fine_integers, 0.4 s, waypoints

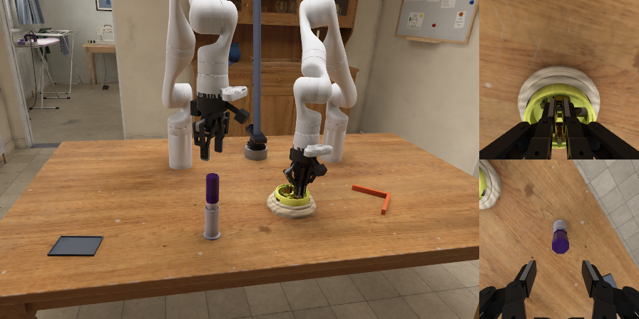R 551 -266 261, 0 0 -100, 79 -62 0, 60. L 464 24 82, 1 0 -100, 24 -97 0, 9. Camera 1357 -371 578, -90 20 -39, 20 98 4
55104,-26605,26116,-28238,-13749,-9,6049,46426,2447,8248,31150,3806,115,902

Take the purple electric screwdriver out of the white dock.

55143,-26691,26187,-28239,-13747,-9,6049,46421,2452,8495,31102,3779,3,2285
